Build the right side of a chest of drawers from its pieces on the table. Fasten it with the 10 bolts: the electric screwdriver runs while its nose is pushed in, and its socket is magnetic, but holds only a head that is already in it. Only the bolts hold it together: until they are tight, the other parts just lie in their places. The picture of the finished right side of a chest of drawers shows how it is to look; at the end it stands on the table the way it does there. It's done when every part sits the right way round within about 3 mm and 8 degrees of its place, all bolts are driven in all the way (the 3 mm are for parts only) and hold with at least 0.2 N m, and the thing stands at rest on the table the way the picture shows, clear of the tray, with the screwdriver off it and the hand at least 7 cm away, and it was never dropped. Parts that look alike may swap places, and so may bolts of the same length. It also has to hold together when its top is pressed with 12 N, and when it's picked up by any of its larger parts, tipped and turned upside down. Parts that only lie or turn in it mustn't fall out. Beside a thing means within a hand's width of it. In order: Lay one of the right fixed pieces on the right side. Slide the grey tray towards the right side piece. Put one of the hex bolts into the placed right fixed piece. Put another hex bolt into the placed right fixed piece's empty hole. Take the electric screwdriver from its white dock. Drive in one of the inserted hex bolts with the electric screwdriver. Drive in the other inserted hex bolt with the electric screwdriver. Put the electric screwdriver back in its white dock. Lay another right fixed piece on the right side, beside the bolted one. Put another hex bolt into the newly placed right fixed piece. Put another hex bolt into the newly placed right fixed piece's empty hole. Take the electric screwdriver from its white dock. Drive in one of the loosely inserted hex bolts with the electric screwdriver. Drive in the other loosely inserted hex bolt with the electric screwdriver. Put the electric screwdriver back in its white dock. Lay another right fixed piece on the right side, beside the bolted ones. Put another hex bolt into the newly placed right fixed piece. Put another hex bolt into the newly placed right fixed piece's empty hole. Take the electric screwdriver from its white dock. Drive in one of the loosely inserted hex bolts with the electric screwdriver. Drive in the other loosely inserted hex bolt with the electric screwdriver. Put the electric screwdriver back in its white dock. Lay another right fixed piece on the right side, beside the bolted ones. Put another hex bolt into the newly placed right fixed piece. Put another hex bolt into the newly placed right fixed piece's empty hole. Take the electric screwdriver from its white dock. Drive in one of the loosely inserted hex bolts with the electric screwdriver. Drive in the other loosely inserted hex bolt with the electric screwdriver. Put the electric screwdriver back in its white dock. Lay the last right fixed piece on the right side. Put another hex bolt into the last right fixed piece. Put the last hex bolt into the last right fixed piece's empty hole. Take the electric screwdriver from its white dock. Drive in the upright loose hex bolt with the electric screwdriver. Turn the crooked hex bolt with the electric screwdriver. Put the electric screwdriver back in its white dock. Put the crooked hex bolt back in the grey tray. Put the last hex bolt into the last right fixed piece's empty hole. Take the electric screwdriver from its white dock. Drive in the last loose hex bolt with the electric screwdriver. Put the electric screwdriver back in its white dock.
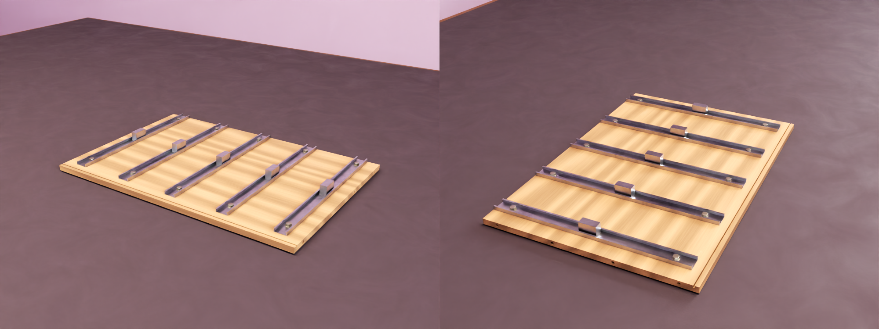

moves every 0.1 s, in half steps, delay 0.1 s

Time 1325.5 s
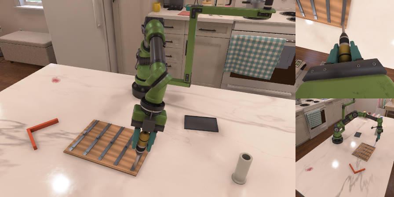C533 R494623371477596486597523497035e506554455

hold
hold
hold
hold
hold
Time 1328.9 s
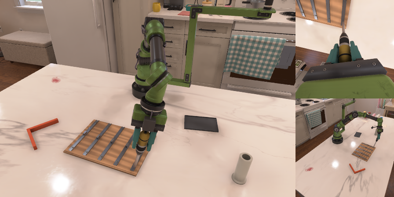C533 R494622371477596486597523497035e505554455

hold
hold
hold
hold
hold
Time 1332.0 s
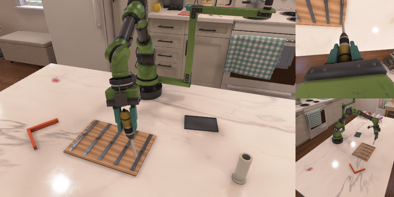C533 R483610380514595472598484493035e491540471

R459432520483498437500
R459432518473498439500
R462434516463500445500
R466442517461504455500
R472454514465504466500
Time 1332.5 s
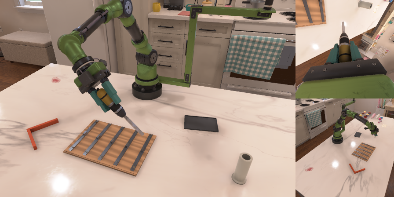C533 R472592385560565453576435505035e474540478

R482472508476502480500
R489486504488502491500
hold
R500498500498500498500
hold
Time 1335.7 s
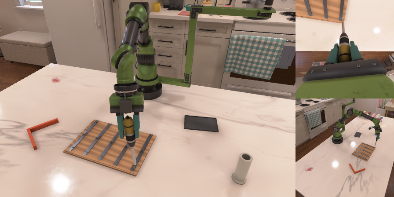C533 R486616373502595468600498499035e492542467

R504518499499500504500
R500508500
hold
hold
hold
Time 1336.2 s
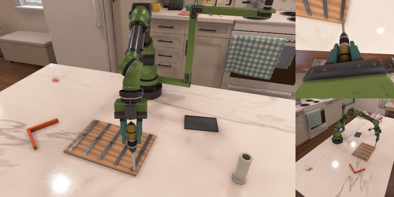C533 R487620373499594467600501499035e494543466

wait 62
R500500498502498500500
R503500497506494501500
R504500493508492502500
R504502491510488502500
R505502489512486503500
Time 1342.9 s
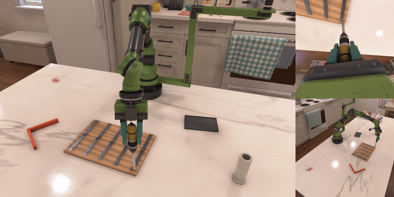C533 R487620372499596471600502503035e494545464

R506502489514484503500
R509502488516482503500
R511502486516482503500
R511504488516482503500
R509506488515482505500
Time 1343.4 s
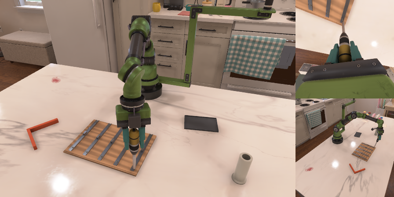C533 R489621369500599484598503519035e494553455

R509508488515482505500
R510508490514484503500
R508508492512486503500
R506506493512488503500
R505504495510490502500
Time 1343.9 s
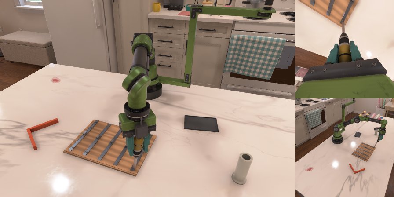C533 R492623366498600497594503534035e496567446

hold
hold
hold
hold
hold
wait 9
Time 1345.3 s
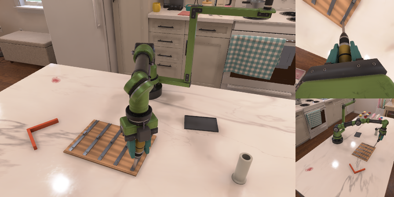C533 R492623366497600501592502538035e497573442

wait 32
R502500500
R502504502
R501508504
R499506504
R498506502
hold
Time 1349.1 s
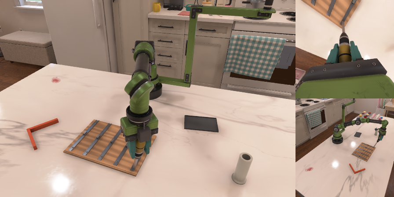C533 R492624366497600501592502538035e497572443

hold
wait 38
R500502500
R500498498
R500496498
R501494496
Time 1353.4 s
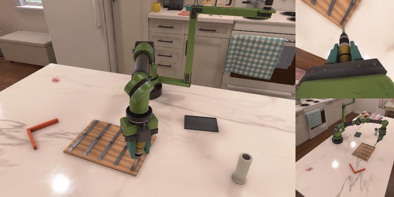C533 R492624366497600501592502538035e497572443

R500494498
hold
hold
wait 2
R498498502
R494496507495500497500
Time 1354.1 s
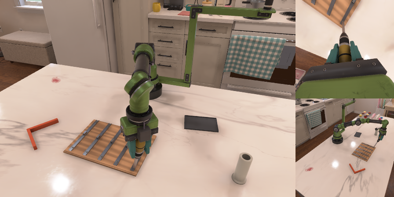C533 R493623366497600501592502538035e497573442

R491492514487500493500
R489488522479500491500
R487488530477500491500
R487490532476500489500
R485492531476500489500
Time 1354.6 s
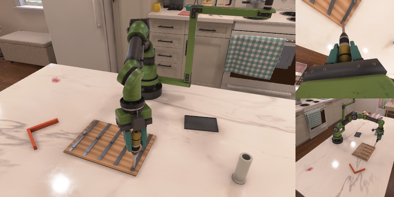C533 R490621371504599485592502538035e493555454

R485494530480500489500
R489496524483500492500
R493498515489500495500
hold
R500498500
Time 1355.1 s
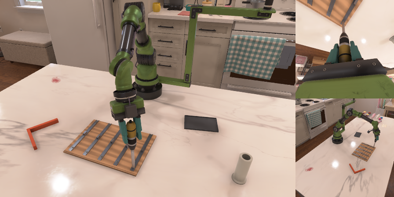C533 R487621377511595470593501538035e488543468

hold
hold
hold
R501498496
R504496491
R507496485
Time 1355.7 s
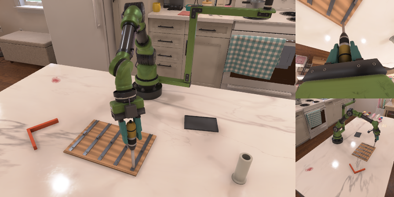C533 R487621376511595470593501538035e488543468

R506498483
R505500489
R501498494
hold
hold
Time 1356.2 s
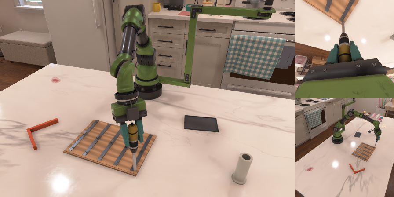C533 R488620373511595470593501538035e488545465

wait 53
R500498498502500500500
R503500495507500504500
R506502489511500506500
R509502486515502507500
R509502486517502508500
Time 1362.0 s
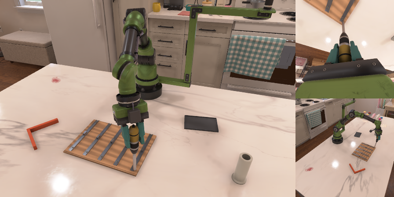C533 R489621372508597476593502538035e490547462

R510504484518502510500
R508504483520502511500
R510504484519502508500
R508506483517502508500
R507506485515502507500
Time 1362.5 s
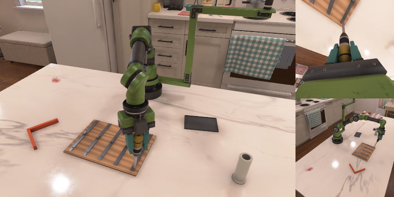C533 R492622367500600493593503536035e494560450

R506504491511502506500
hold
R502498498
hold
hold
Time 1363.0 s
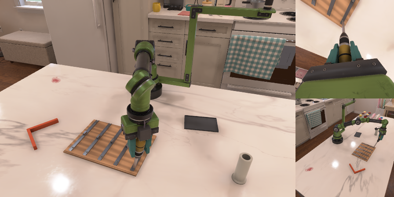C533 R493623366496600500593504535035e497571443

hold
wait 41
R497502503
R495506505
R497506505
R500502502
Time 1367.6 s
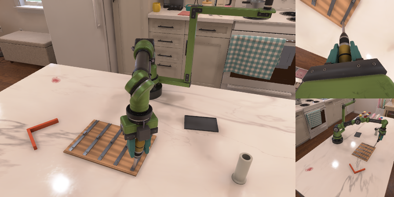C533 R492624366496600500593504535035e497570444

hold
hold
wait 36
R498502502
hold
R498504502
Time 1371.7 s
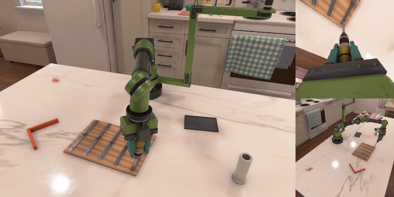C533 R492624366496600500593504535035e497569444

R500504502
hold
hold
hold
hold
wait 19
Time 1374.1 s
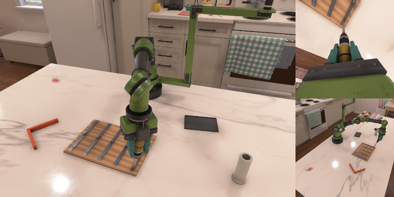C533 R492624367496600500593504535035e497568445

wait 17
R498500500
R500496498
R503492497
hold
hold
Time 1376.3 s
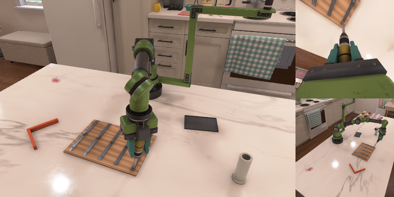C533 R492623366496600500593504536035e497570444

R500498500
hold
hold
hold
R497496503498500500500
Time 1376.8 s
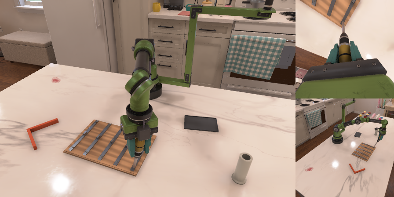C533 R492623366496600500593504535035e497570444

R494492509491500496500
R490490516485500493500
R489490524480500489500
R488490528478500489500
R487488532476500489500
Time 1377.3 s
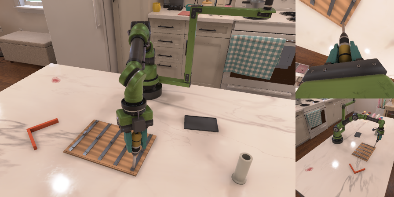C533 R490622370502599487594503535035e494556453

R487490530478500489500
R488494526482500490500
R492498519487500493500
R494498509493500496500
hold
